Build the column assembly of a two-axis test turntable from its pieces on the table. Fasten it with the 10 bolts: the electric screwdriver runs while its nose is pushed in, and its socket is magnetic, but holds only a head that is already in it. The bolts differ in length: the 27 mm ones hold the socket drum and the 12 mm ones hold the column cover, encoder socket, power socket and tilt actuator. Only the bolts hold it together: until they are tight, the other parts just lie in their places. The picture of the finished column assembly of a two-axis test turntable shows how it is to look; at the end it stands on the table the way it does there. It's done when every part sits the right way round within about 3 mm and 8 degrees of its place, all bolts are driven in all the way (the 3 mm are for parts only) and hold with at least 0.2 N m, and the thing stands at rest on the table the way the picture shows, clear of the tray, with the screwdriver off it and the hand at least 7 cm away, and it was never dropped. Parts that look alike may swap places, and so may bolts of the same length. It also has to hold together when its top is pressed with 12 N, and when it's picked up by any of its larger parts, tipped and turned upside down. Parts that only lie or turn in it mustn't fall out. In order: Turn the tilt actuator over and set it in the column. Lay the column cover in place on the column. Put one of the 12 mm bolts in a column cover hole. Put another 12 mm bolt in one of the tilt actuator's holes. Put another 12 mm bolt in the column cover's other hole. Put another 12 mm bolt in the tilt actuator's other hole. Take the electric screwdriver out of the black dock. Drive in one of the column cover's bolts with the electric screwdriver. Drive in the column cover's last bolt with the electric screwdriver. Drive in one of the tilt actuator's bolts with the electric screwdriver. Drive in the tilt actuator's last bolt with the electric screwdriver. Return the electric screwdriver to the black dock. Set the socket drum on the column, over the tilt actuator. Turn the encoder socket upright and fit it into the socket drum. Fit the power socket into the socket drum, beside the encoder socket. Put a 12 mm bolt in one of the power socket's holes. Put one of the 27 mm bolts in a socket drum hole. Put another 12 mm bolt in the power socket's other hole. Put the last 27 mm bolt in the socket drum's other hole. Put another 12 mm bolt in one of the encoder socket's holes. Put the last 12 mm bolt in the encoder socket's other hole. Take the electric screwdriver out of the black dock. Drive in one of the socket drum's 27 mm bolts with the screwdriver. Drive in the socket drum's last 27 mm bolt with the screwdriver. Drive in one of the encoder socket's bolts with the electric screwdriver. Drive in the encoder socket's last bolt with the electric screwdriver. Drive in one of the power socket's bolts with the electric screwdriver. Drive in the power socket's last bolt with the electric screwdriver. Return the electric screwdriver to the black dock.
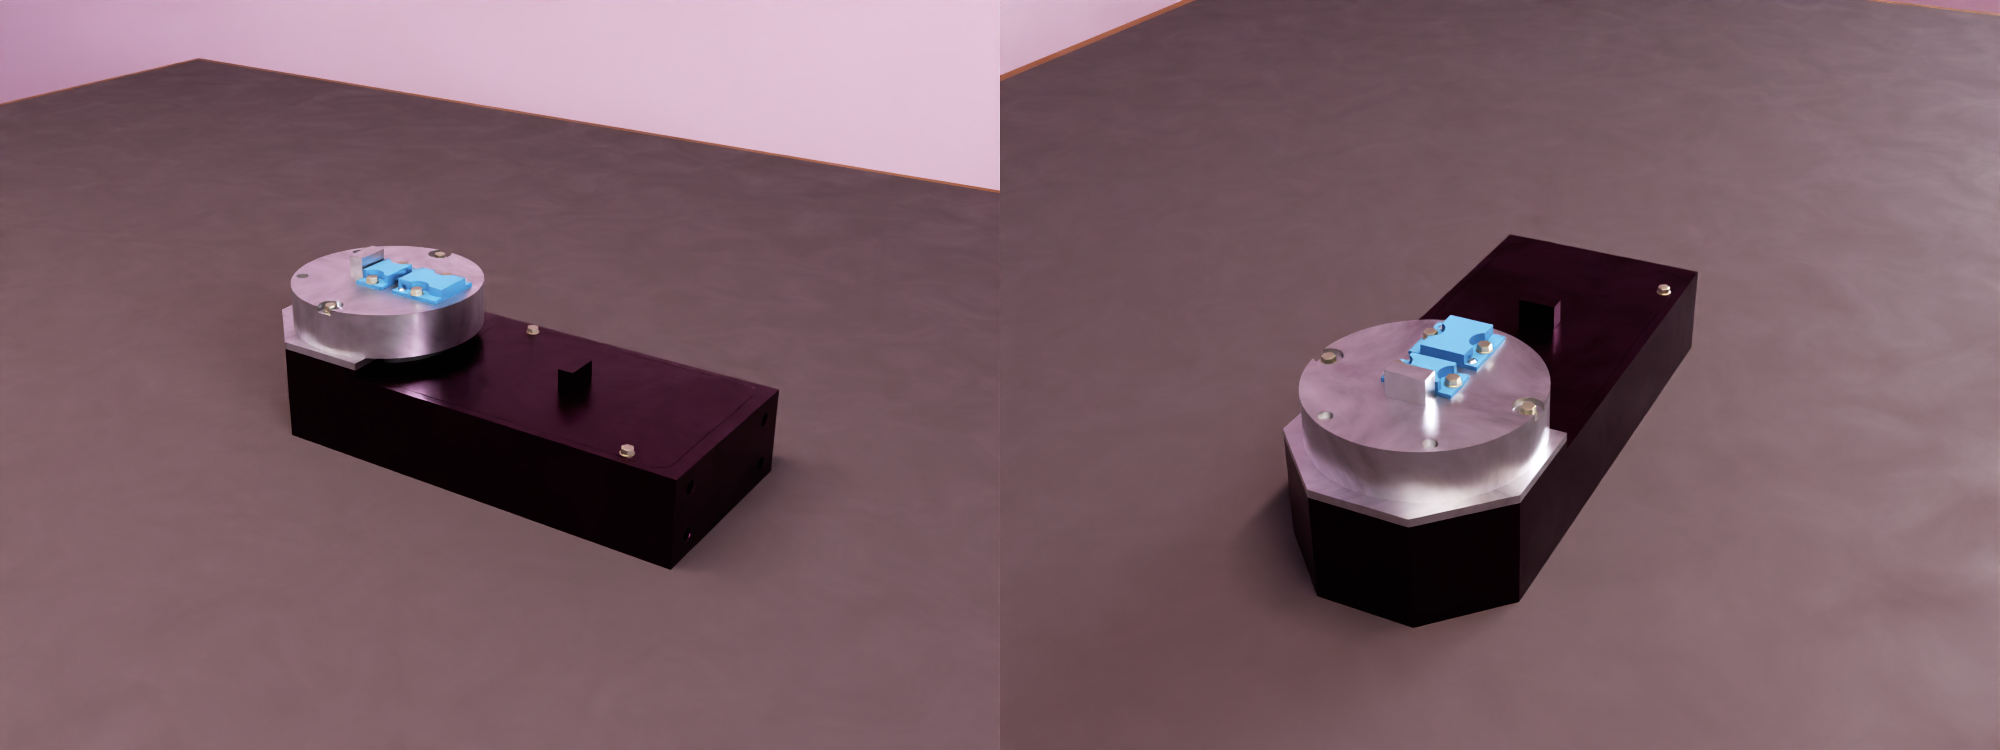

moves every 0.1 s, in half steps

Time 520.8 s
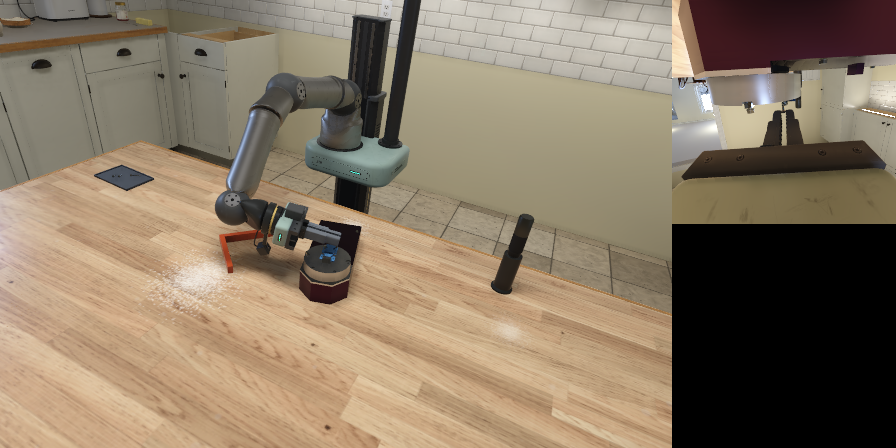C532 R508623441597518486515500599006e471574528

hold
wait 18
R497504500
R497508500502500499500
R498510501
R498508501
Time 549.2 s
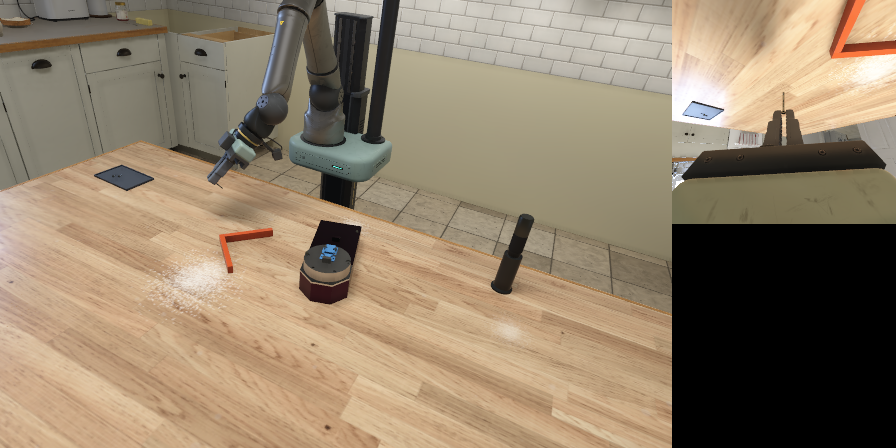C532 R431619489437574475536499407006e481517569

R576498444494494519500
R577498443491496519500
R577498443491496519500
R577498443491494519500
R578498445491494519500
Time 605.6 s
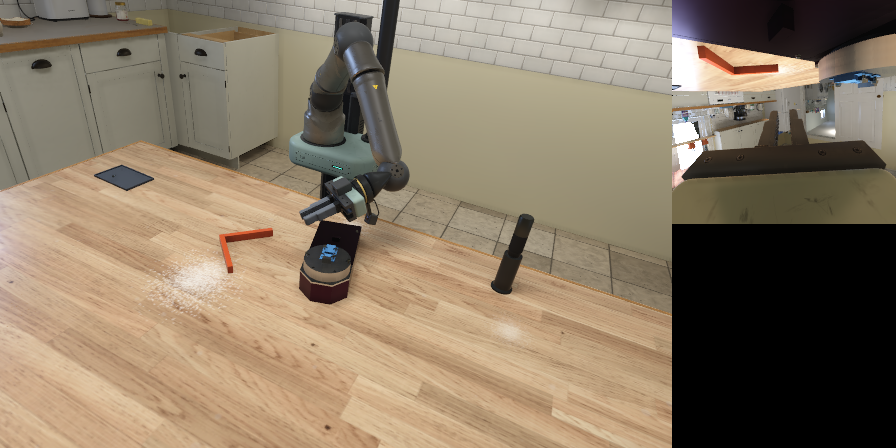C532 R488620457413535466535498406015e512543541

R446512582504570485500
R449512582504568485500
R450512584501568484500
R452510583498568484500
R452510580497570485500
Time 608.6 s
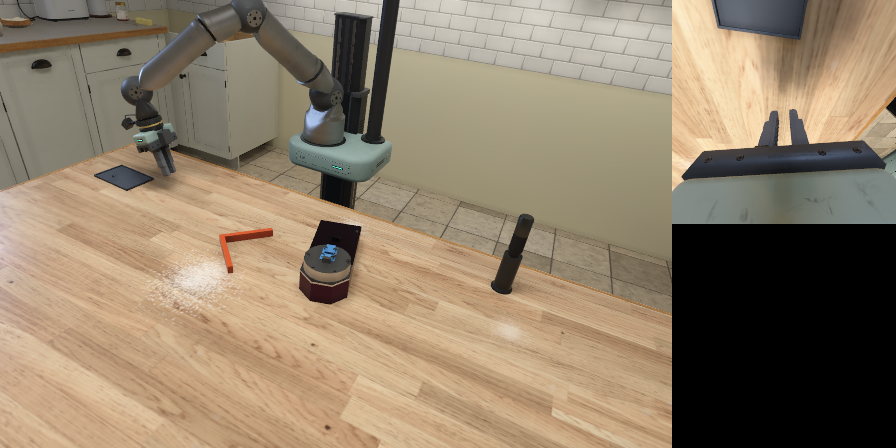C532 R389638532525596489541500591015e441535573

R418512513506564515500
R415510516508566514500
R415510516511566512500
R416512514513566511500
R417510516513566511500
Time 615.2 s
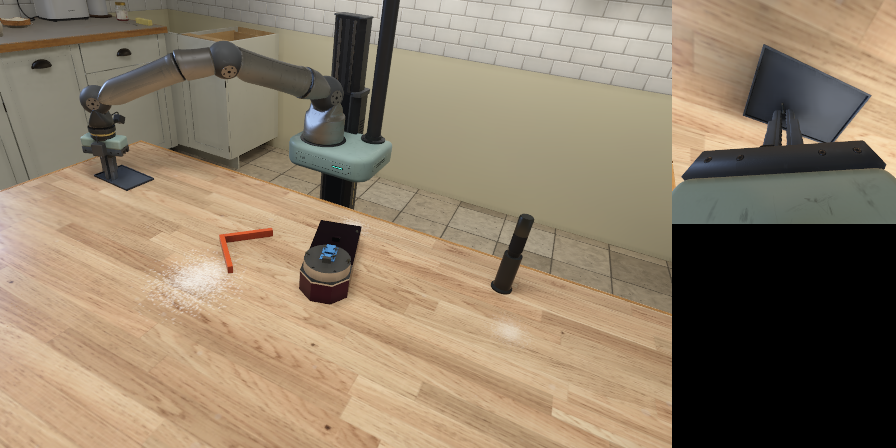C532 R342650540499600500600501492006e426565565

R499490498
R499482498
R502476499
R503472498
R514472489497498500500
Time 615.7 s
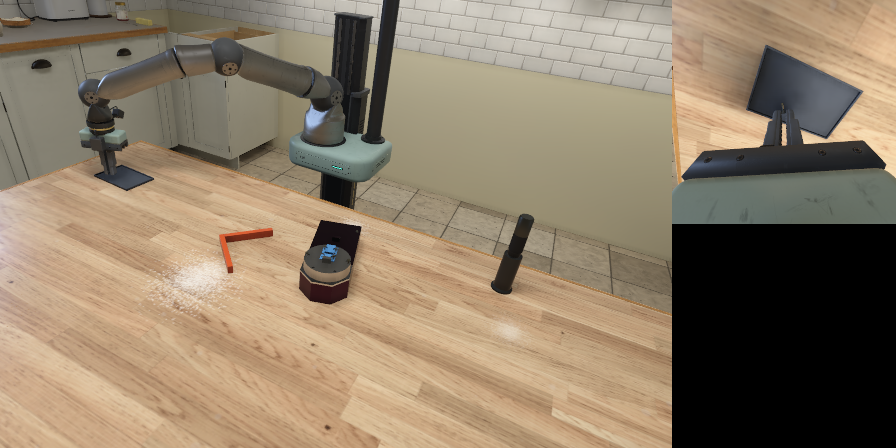C532 R343645539499600500600501492006e427562565

R529476479492496499500
R548480467487492499500
R565486457484490499500
R575488447482490499500
R575492443480490500500
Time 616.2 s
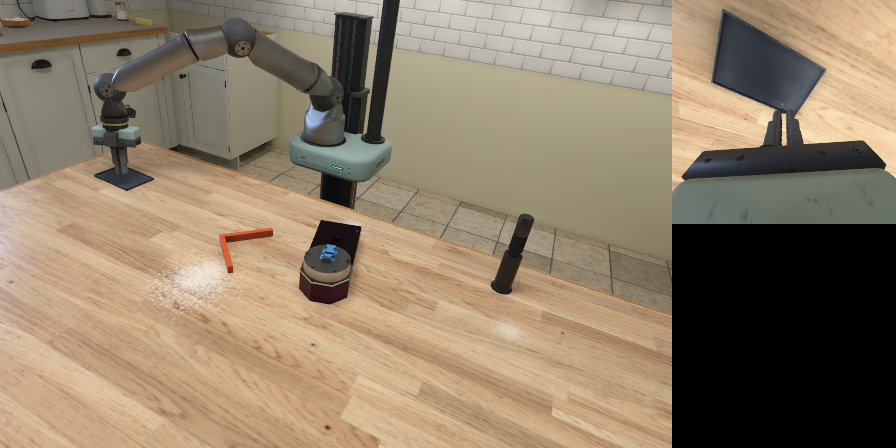C532 R355640531500599489600500498006e437548564

R576492441479488498500
R578488440479488498500
R579486442479488498500
R583488441480488497500
R586492442479488495500
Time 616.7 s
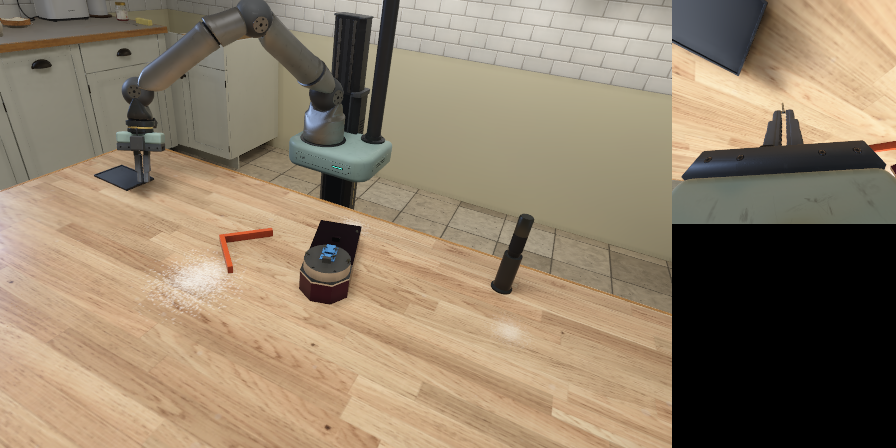C532 R380636513503595468599500511006e447535566

R586494444479488495500
R583492444479488495500
R581490441479488495500
R579488442479488495500
R580484446480488493500
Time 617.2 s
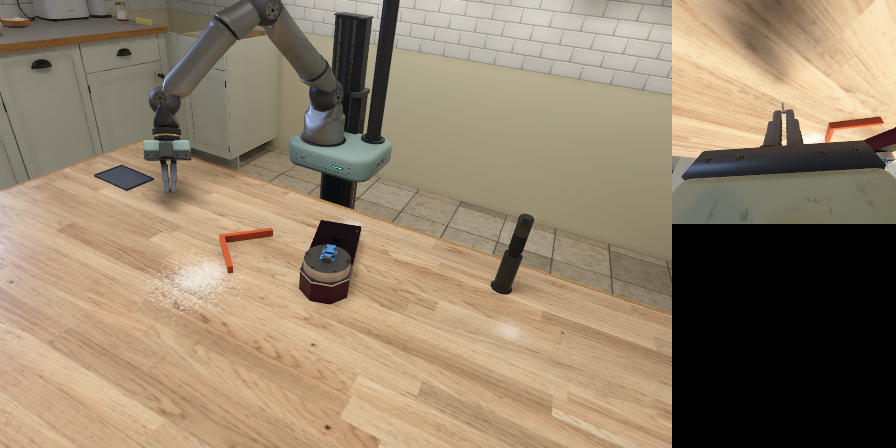C532 R403634497512586451597500522006e452529570

R582480450480488493500
R585482447480488493500
R585484443480488493500
R583490441480488493500
R585490443480488493500
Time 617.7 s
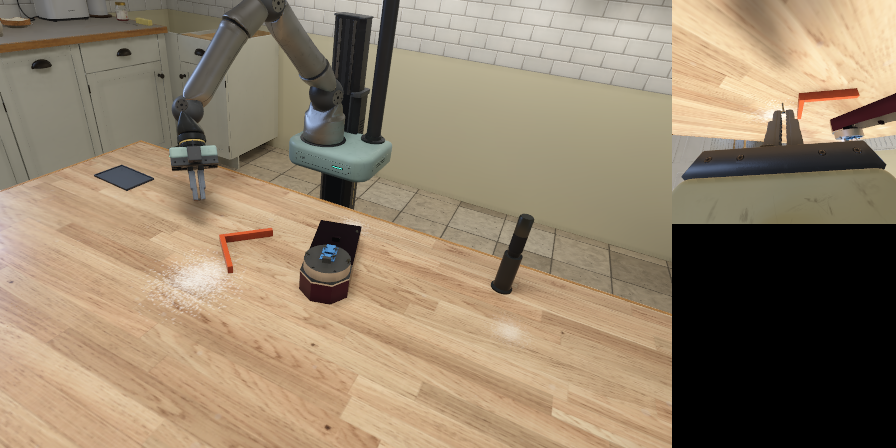C532 R426629482524574437594498534006e454527571

R585488443481490491500
R580490446481490491500
R578492447480488490500
R578490447480488490500
R581486445480488490500
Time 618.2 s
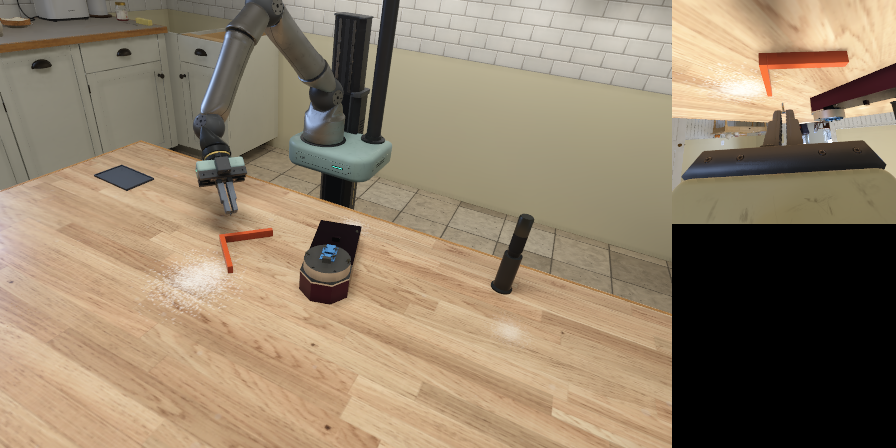C532 R449627467537559428590498544006e452530568

R583484444482488489500
R583488444482488489500
R585488443482488489500
R586486444482488489500
R585484447482488489500
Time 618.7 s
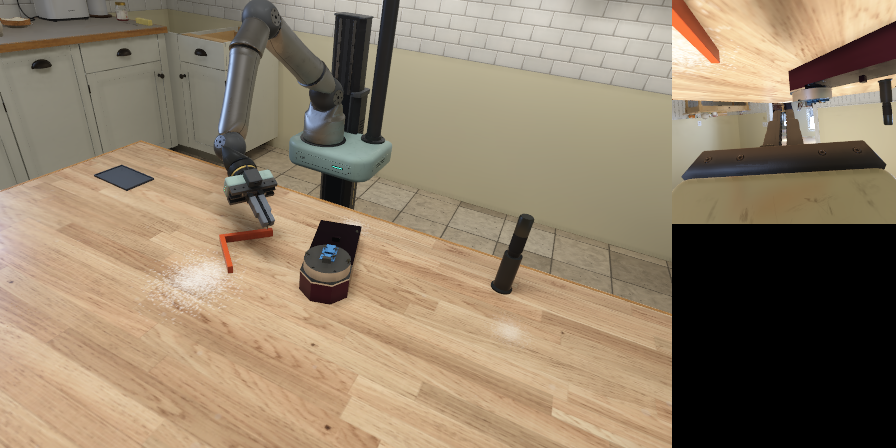C532 R473623452551542425584497555006e452538560

R583484451483490487500
R579486452483490487500
R577486453483488487500
R569490459486490488500
R560496466488492491500
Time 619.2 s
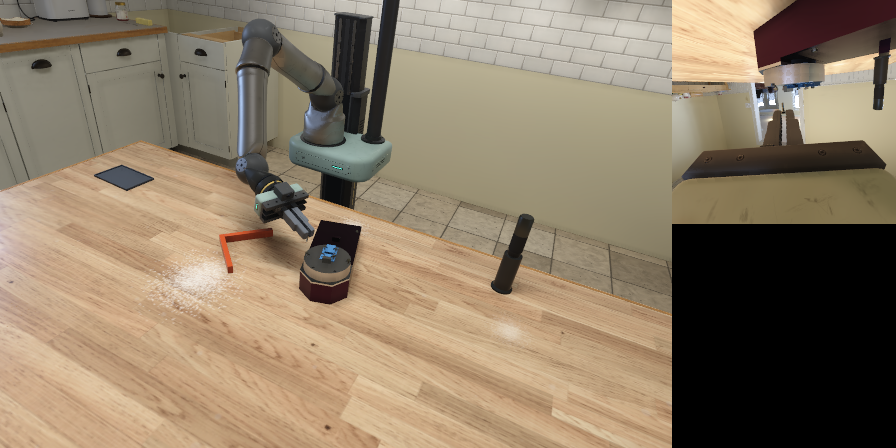C532 R494619439563524426577497564006e453548550

R538504474491494494500
R521512485495498496500
R507516492498500497500
R502516496
R500514500
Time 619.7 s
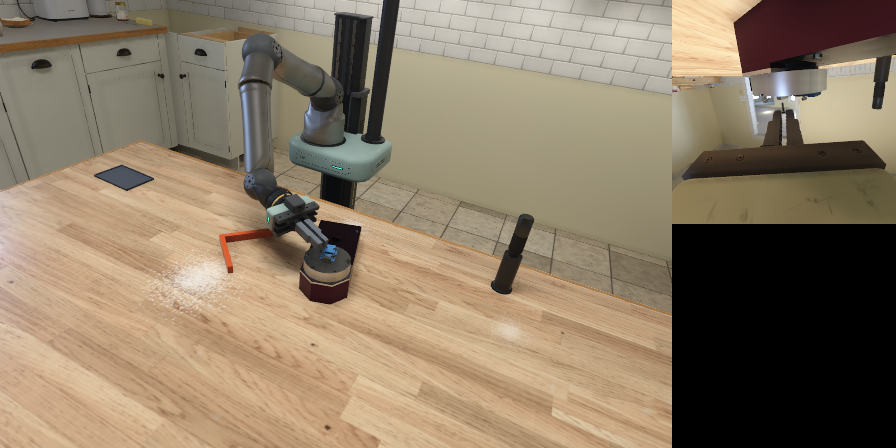C532 R500623435565518427575497566006e454555545

R501508502
R501506502
hold
R500500500
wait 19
R500502500
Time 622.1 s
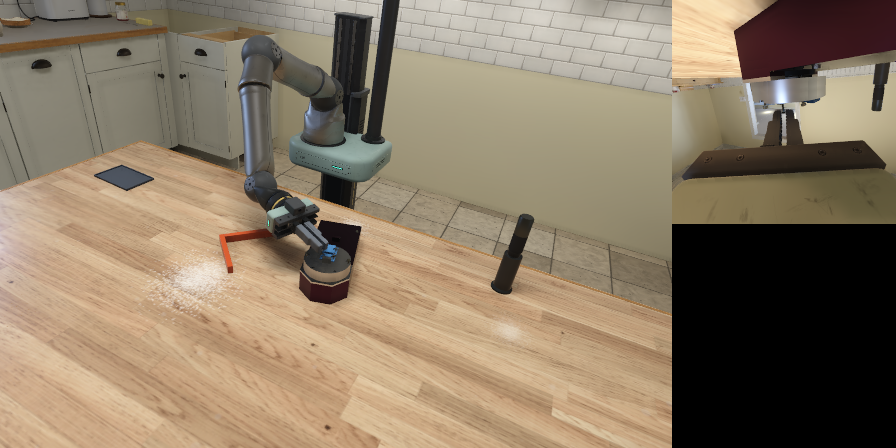C532 R500624435565518427575497566006e454556545

R500506503502500499500
R500508503
R501506502
R500504500
hold
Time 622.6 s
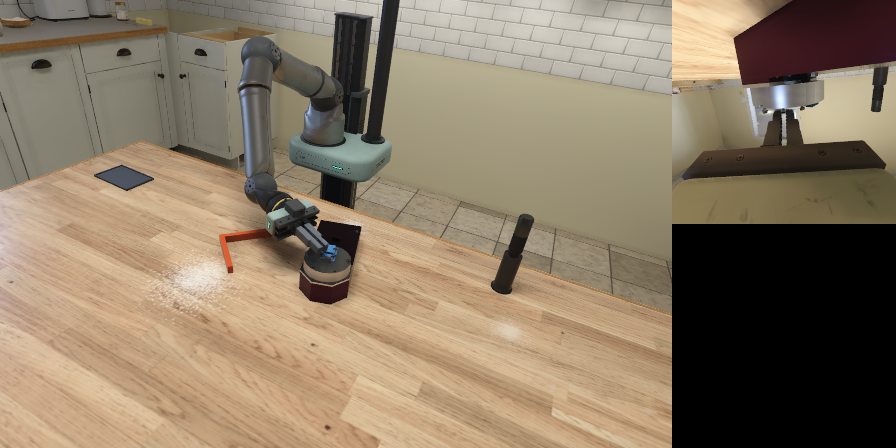C532 R500625435566518427575496566006e453557544

hold
R498502497
R499502496
R503502498
R506502501
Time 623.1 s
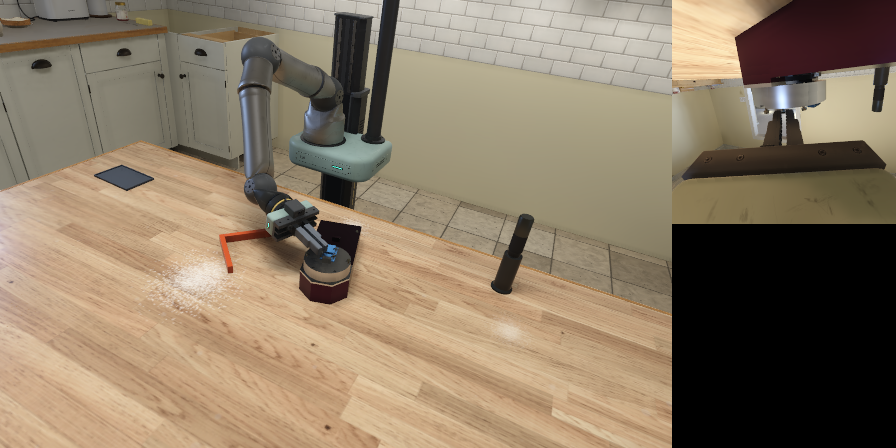C532 R500625435566518427575496566006e453557544

R505502504
R501502504
R497500502
R497500500
R496500498
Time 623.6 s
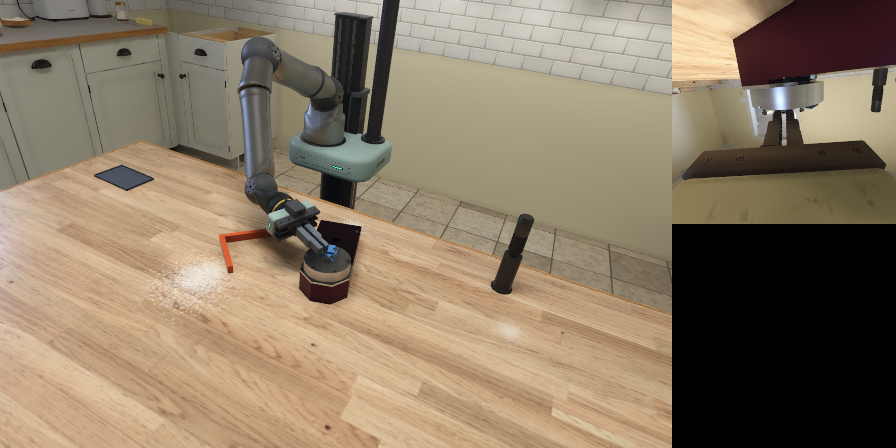C532 R500626435566518427575496566006e453557544

R498500497
R498502497
R499502498
R500502500
hold
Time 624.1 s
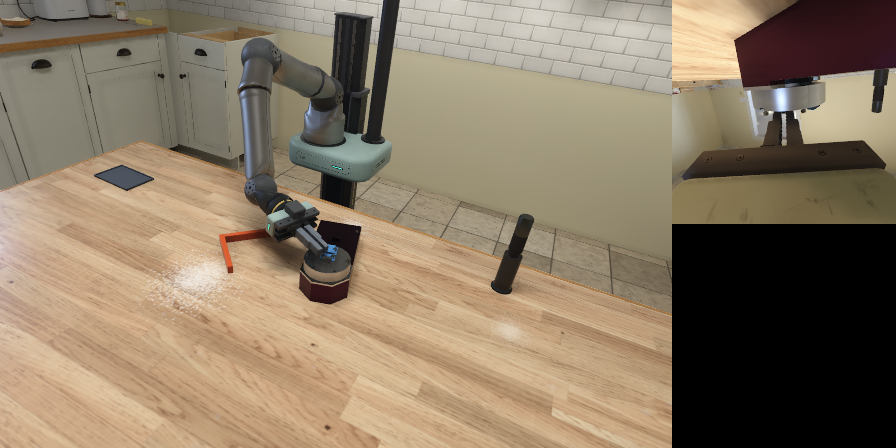C532 R500626435566518427575496566006e453557544

R500502503
hold
R500502500
hold
hold
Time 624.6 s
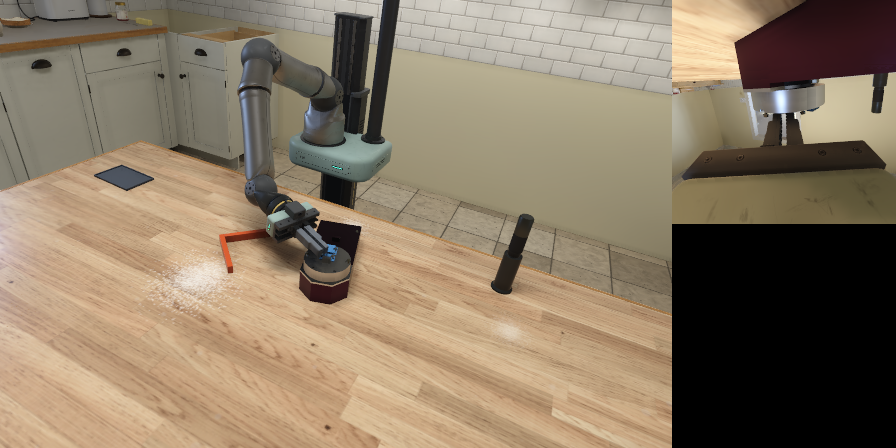C532 R500626435566518427575496566006e453558544

hold
hold
hold
R500500500500500500514
R500500500500500500505
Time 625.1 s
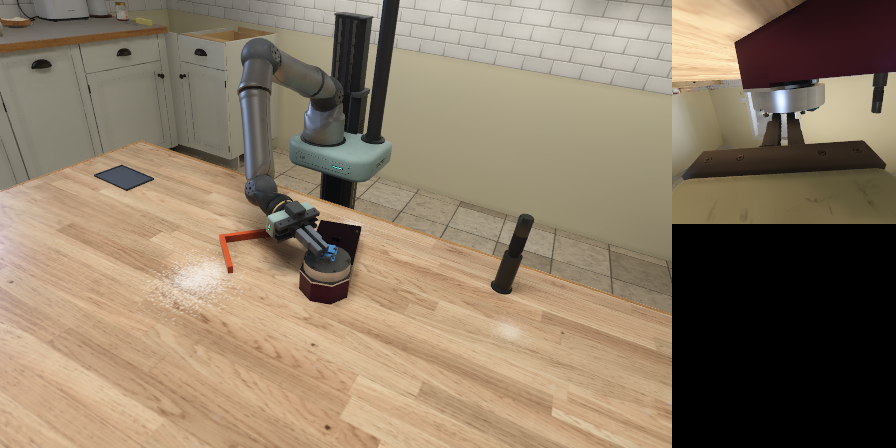C532 R500626435566518427575496566020e453558544

hold
hold
hold
hold
hold
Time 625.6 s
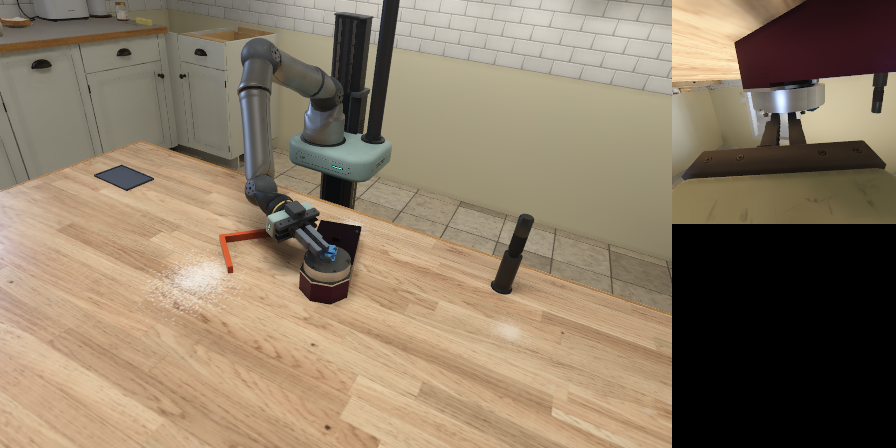C532 R500626435566518427575496566011e453558544

hold
hold
hold
hold
hold
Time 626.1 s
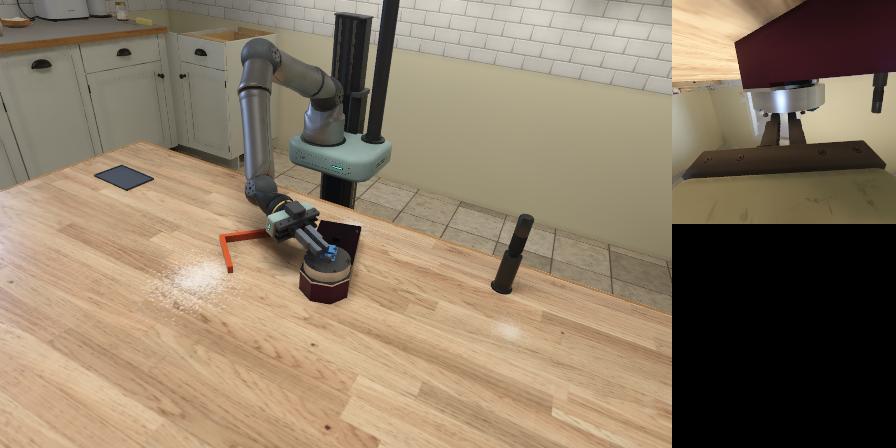C532 R500626435566518427575496566011e453558544

hold
hold
hold
hold
hold
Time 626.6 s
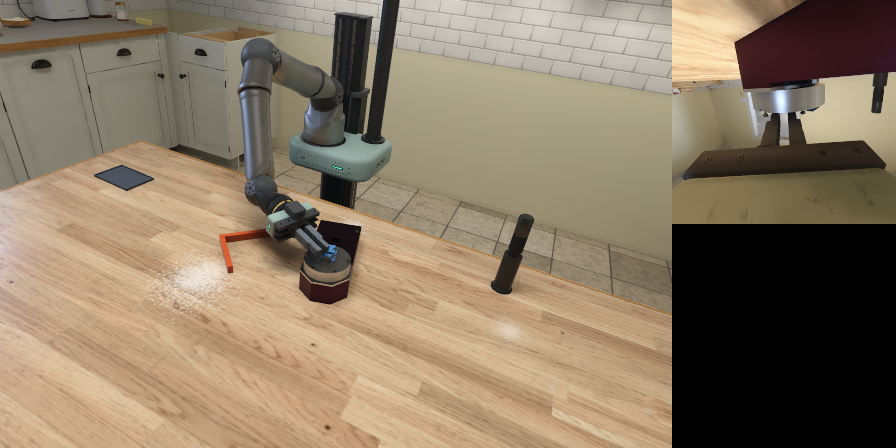C532 R500626435566518427575496566011e453558544

hold
hold
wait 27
R500496500
R501490502
R501480502
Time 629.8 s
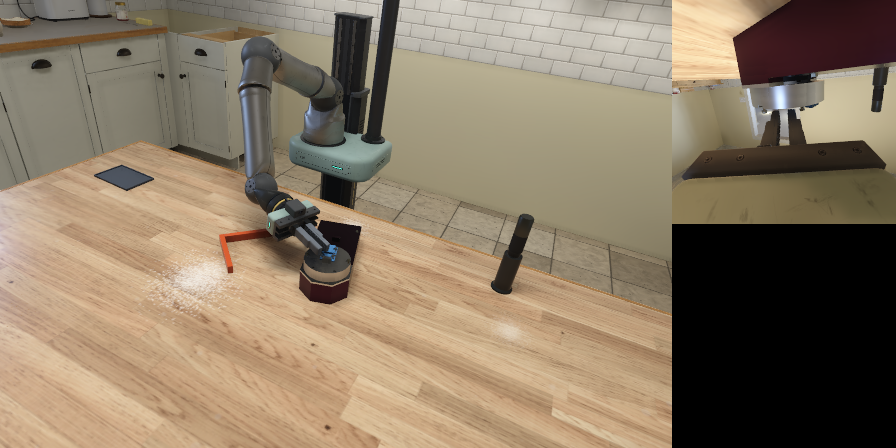C532 R501625435566518427575496566011e453557544

R500468500
R502462499
R503458498500500500539
R502466499
R498474501
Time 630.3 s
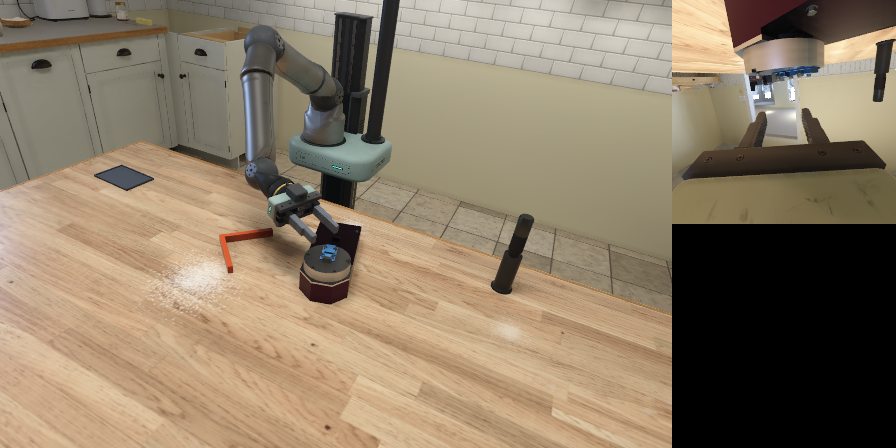C532 R501615435565518427575496566050e455550547

R498486501
hold
hold
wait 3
B500502500
B500509500
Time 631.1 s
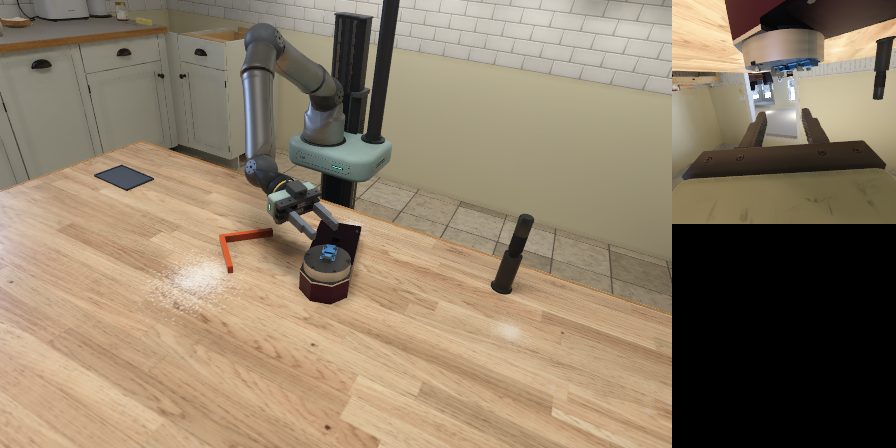C532 R501614435566518427575496566050e455549548

B500522500
B500536500
B499547500
B499555500
B500559500
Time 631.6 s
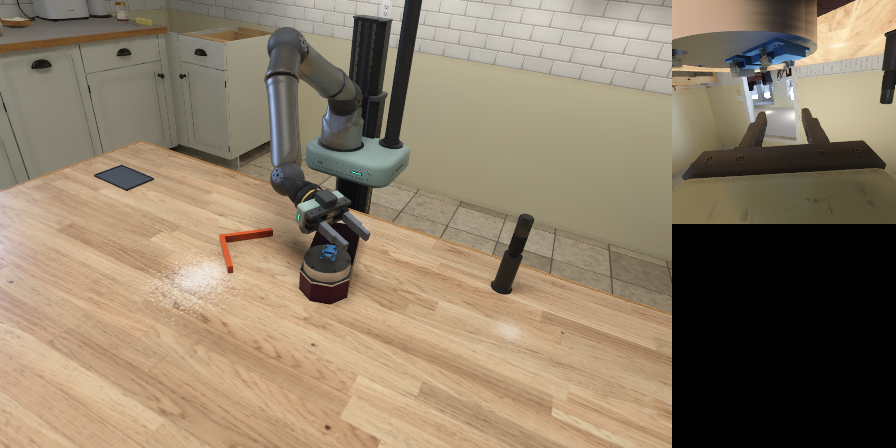C532 R519614425566518427575496566050e474549538

B500559500
B500556500
B499548499
B499539499
B500527500
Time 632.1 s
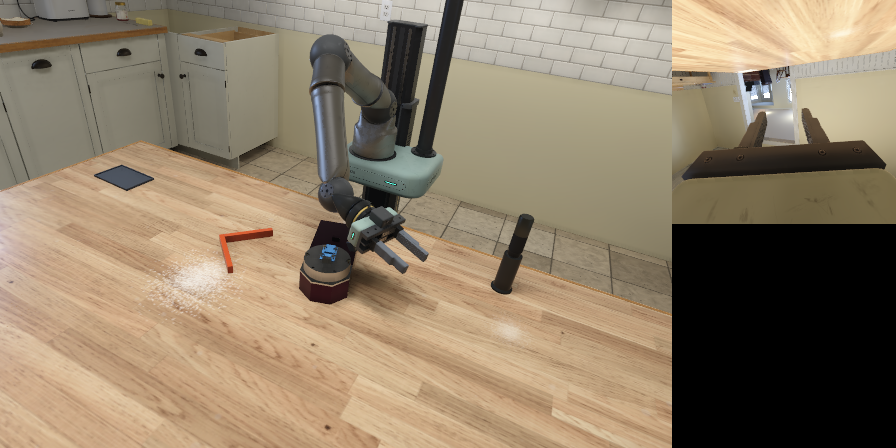C532 R545614412565518427575496566050e499549524

B500513500
hold
hold
hold
hold
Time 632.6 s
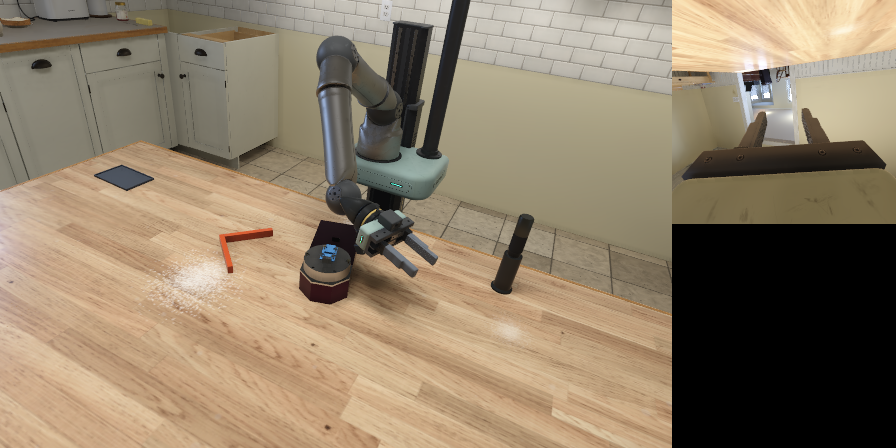C532 R548614410565518427575496566050e502549523

hold
hold
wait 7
R505498504502496503500
R512498506506492505500
R524494512510482510500
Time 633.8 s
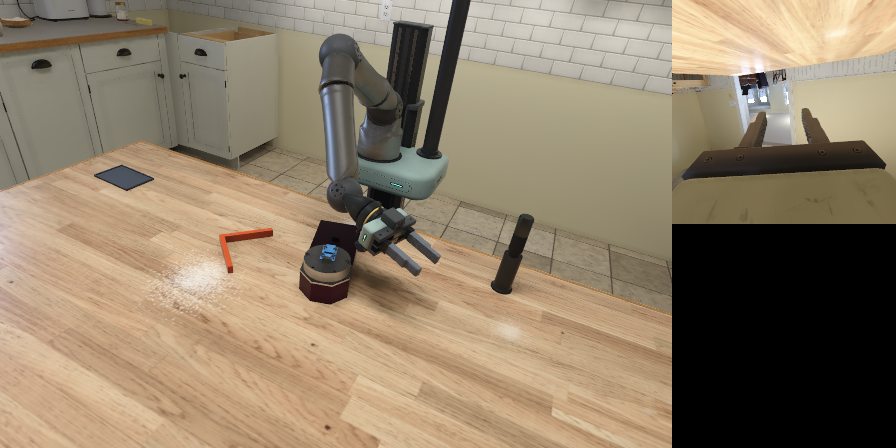C532 R550613411568522430572496569050e504548523

R535492517513472515500
R546486526517464523500
R555486534520456530500
R557482537519454533500
R556484536516454535500
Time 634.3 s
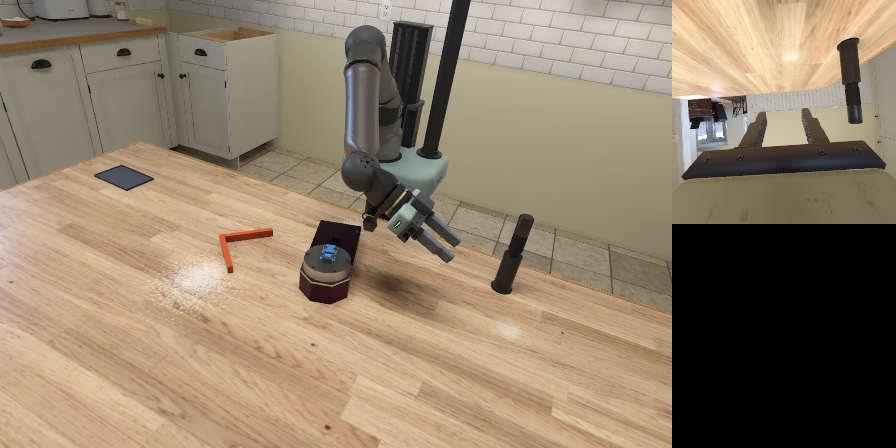C532 R564609419579550465541498591050e518542520

R555482537512452536500
R556482536510452537500
R554484532507454537500
R551484529503452538500
R550482530499452538500
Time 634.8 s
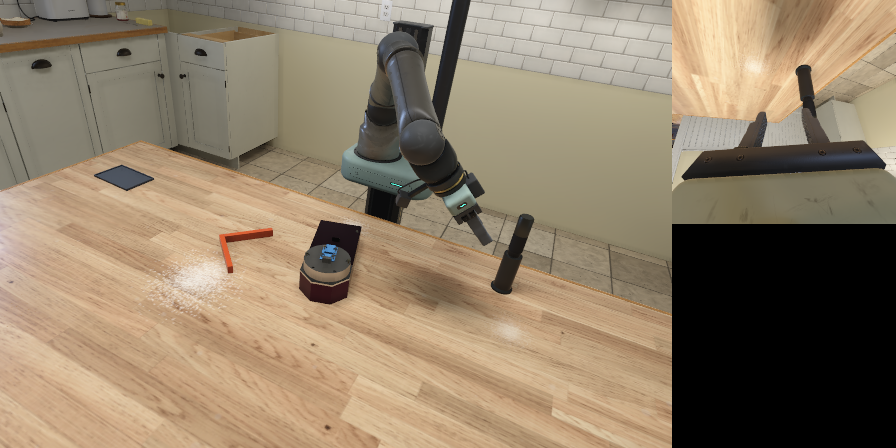C532 R580604428563578503497499600050e537543515

R551482532496454538500
R549480529492452536500
R545478524489452536500
R545478524486454535500
R548476524483454535500
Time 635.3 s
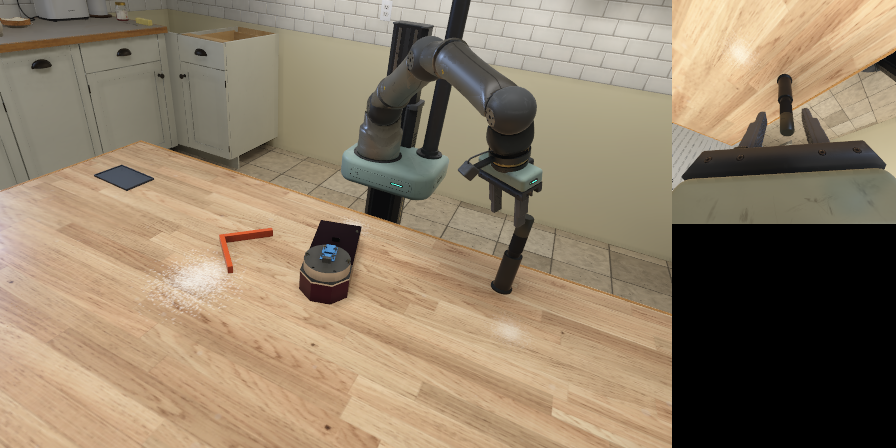C532 R594598436527595514453500589050e556544515

R545478521481454531500
R543478515479456528500
R538486514479462523500
R531492512482470516500
R519496509488480511500
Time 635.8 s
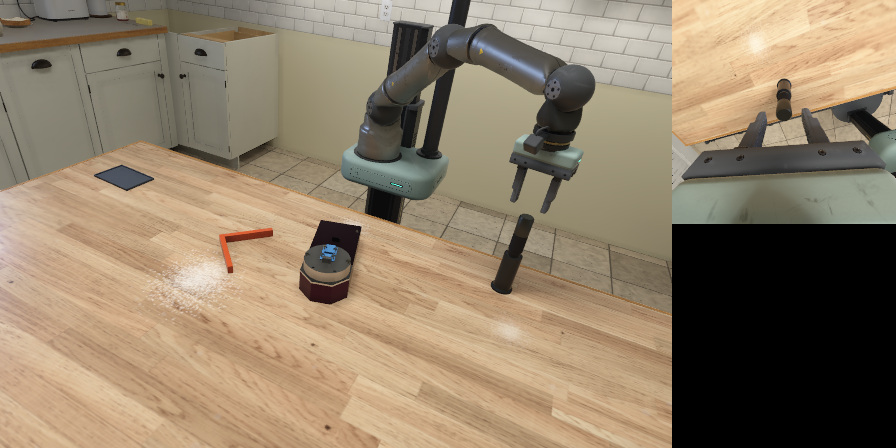C532 R604594441502600501425501566050e569538523

R512500503495490506500
R506504501498496501500
hold
hold
hold
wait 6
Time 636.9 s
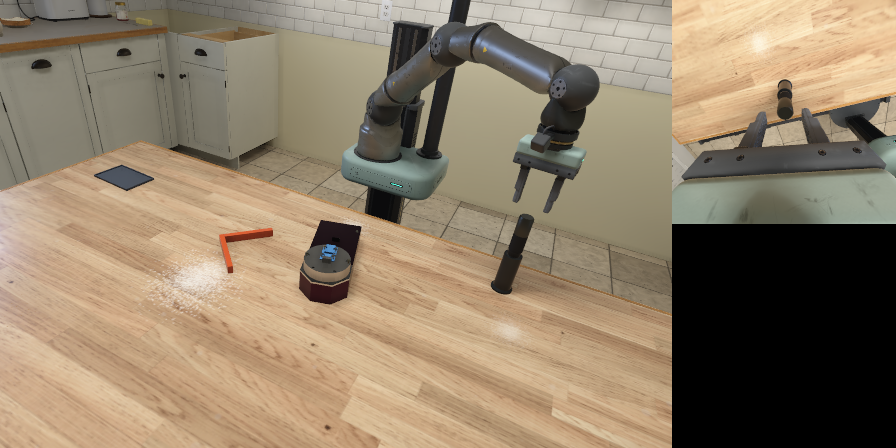C532 R605595441501600500423501564050e570537524

hold
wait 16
R502506503
R505514506
R508526507
R509538508
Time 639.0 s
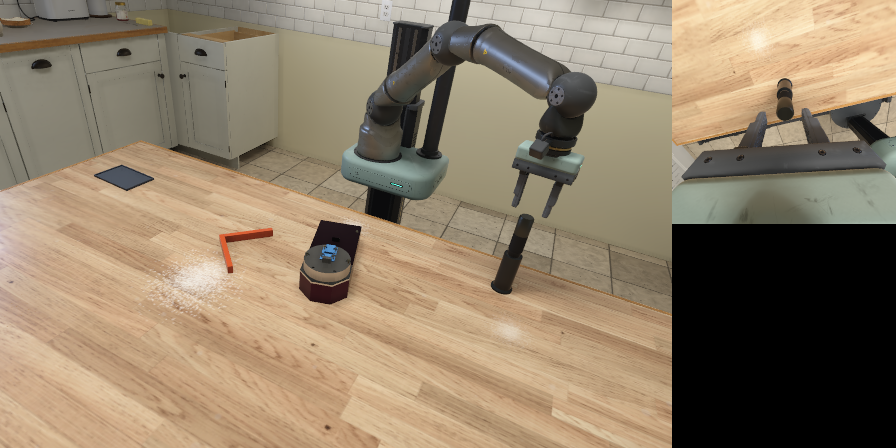C532 R606599443501600500423501564050e570536525

R509552508
R506560508498500501500
R504560505
R500556503
R497546500
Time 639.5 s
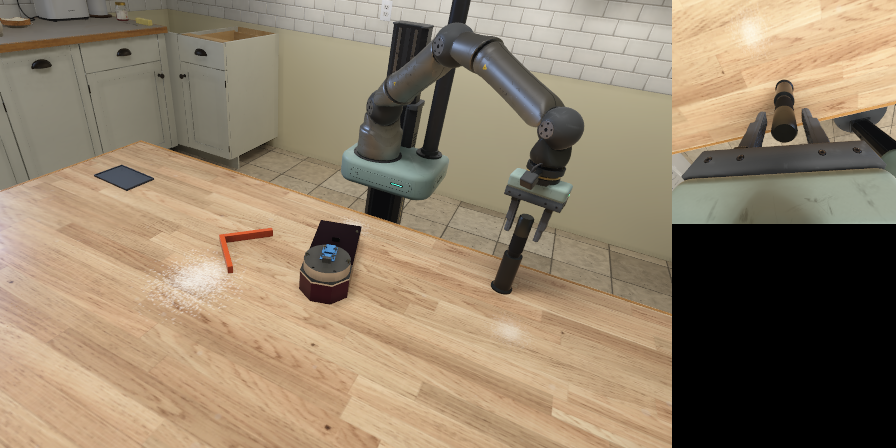C532 R607615444500600499423501564050e571537524

R497534500
R500522500
R502512499
R503506500
hold
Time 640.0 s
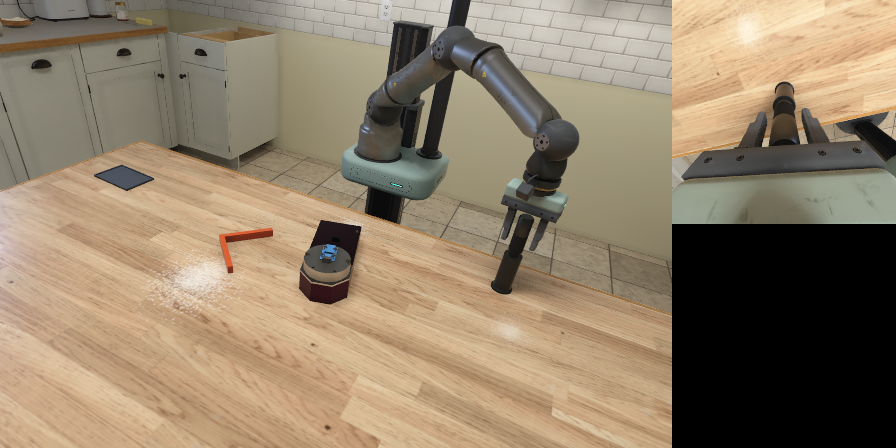C532 R607620444500600499423501564050e572538523

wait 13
R500500500500500500460
R500500500500500500460
R500500500500500500460
hold
hold
hold
hold
hold
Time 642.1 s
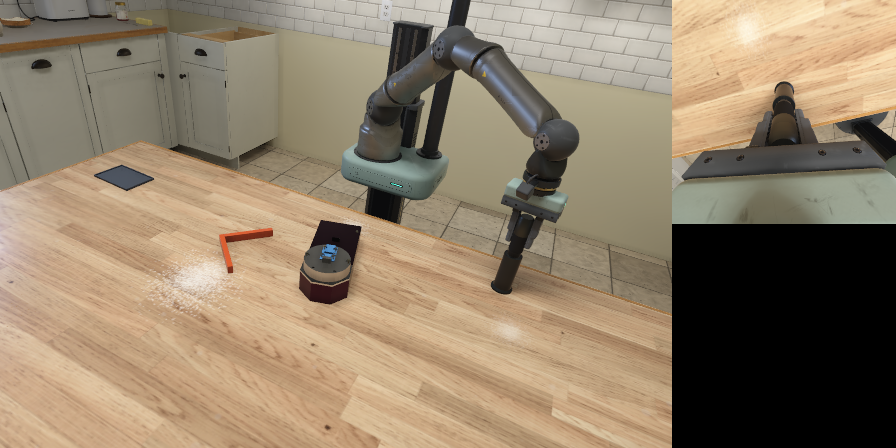C532 R607619444500600499423501564031e572538523

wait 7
R500498500
R500494500
R499484498
R497472500
R497458500
R498444501
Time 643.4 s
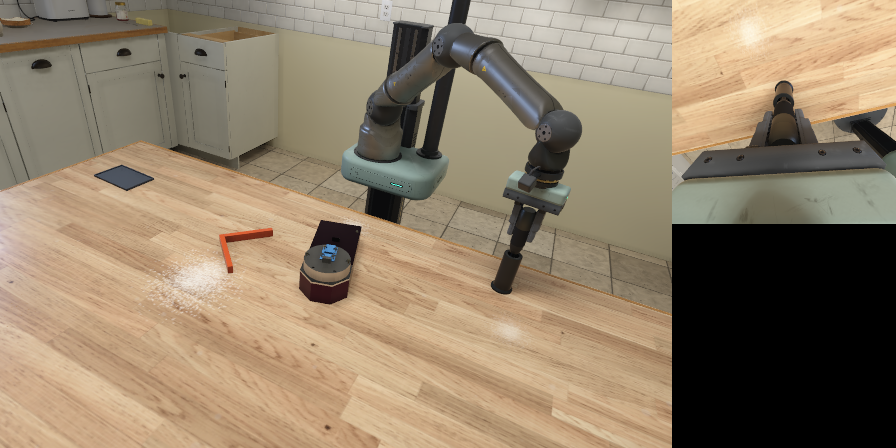C532 R607614444500600499423501564031e571537524

R497434500
R498430497
R496434498
R498440501
R500454503
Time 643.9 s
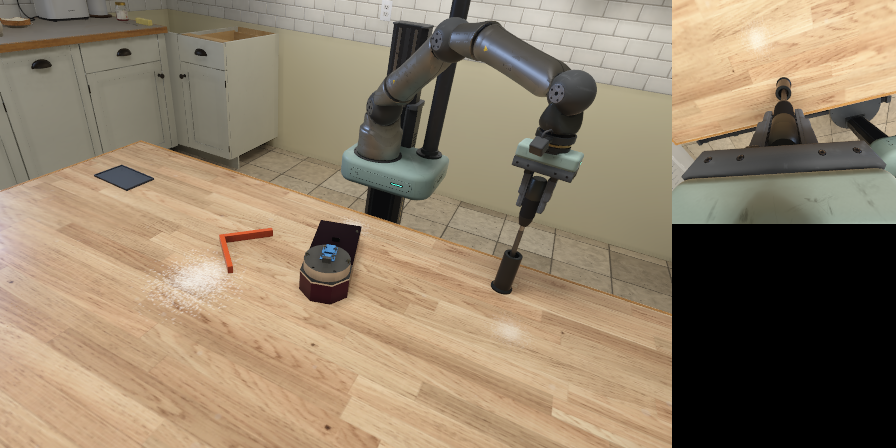C532 R606596444500600499423501564031e570534526

R503472500
R502486499
R500494500
hold
R500498500
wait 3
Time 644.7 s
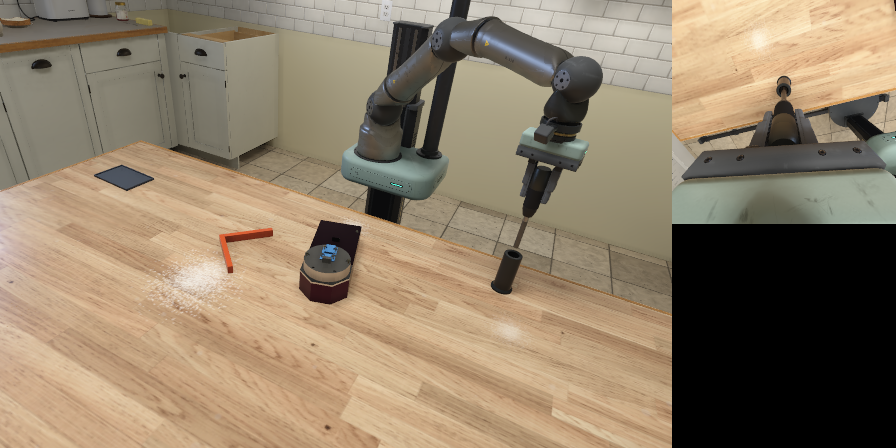C532 R606592444500600499423501564031e570534526

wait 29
R494498499
R483498497
R462500496
R444502494
R422502493
